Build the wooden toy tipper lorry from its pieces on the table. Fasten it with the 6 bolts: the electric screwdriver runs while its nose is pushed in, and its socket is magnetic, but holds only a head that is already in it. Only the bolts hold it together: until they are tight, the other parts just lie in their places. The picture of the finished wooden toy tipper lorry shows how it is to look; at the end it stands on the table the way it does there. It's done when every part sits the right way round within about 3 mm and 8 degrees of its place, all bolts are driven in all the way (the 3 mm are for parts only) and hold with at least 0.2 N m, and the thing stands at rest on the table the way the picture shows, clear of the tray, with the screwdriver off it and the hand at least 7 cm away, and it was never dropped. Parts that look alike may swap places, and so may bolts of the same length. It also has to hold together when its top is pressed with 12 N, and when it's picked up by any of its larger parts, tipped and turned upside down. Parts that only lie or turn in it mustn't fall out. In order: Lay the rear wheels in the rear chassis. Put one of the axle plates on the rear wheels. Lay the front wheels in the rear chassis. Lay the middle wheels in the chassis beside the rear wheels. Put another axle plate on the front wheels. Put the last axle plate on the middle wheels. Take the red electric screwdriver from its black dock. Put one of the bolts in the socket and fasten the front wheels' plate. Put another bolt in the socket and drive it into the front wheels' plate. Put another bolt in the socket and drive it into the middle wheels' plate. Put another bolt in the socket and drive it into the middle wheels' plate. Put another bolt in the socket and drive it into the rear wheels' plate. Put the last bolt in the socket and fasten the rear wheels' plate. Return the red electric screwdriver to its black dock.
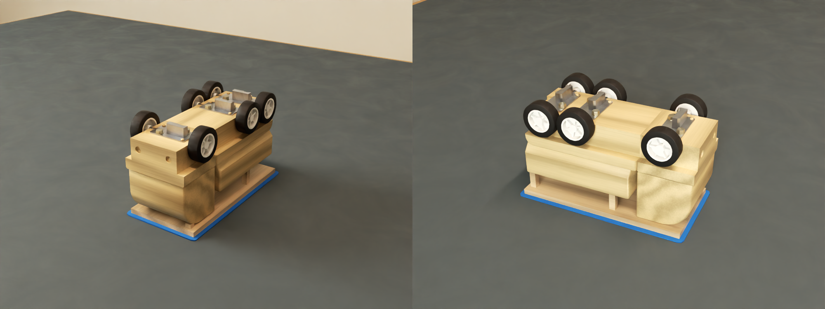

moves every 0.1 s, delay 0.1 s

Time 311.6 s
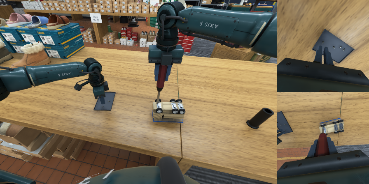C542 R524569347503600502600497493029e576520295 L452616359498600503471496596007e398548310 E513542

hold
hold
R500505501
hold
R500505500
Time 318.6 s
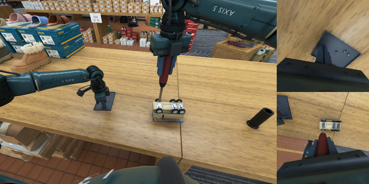C542 R524557340501600503596498527029e580518293 L452625358499600503473496596002e399552310 E513542

R502500477499469500500
R502502476500469500500 L500501500
R501502476500468500500
R501503479499471500500
R501503483499476500500
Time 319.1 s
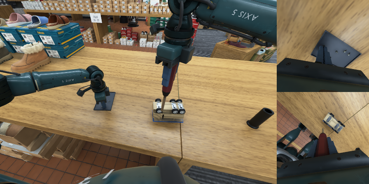C542 R525558327499600503563498578029e588520291 L452625358498600503473496596002e399552310 E513542

R501503488500483500500
R501502493500489500500
hold
hold
R499499500500500500500
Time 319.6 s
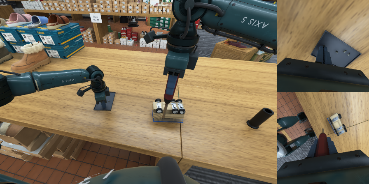C542 R525559322498600502538498593029e591522290 L452625358498600503473496596002e399552310 E513542

hold
hold
hold
hold
hold
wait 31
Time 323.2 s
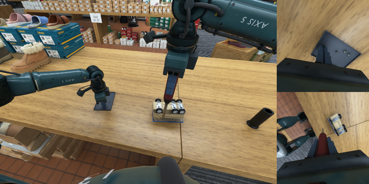C542 R525559322498600502538498593029e590522290 L452625358499600503473496596002e399552310 E513542

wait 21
L500498500
L500493499
L501486499500503499500
L503481498500506498500
L506480497499512496500
L509483495499518493500
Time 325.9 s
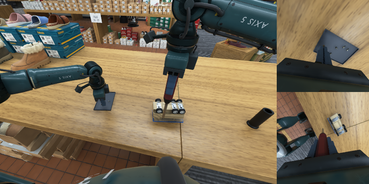C542 R525559322498600502538498593029e590522290 L453618357501600503480497598002e397550309 E513542

L513488492498525490500
L517493489498532488500
L519495488499534487500
L519496488501535486500
L519495489503535485500
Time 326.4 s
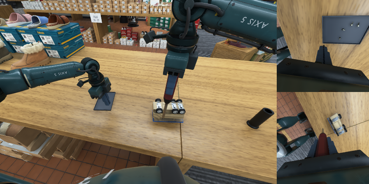C542 R525559322498600502538498593029e590522290 L460613352521598495535498594002e395550308 E513542

L519495489504534484500e499503499
L519495489505533483500
L519495489506532482500
L519495489507530482500
L518495489509528482500
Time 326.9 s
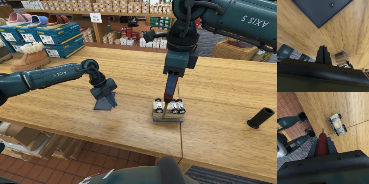C542 R525559322498600502538498593029e590522290 L470610346544588482579471554002e395552307 E513542

L518495488511527482500
L519495487512527481500
L520496488514527479500
L520496489516526478500
L520496488517524478500
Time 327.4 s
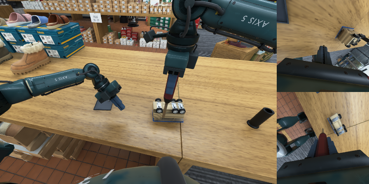C542 R525559322498600502538498593029e590522290 L480608341563573473576435501002e395558305 E513542

L520496488518523478500
L519496489519521479500
L519496490520519479500
L520497489522517478500
L521497487524517478500
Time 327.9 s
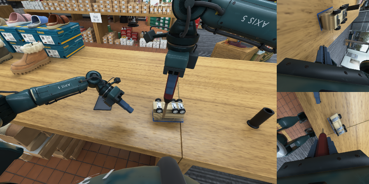C542 R525559322498600502538498593029e590522290 L491607335577555467535421449002e395566303 E513542

L521496487526515478500
L521496488528514478500
L522497488529512479500
L523498488530510480500e504517491
L523498488530508481500
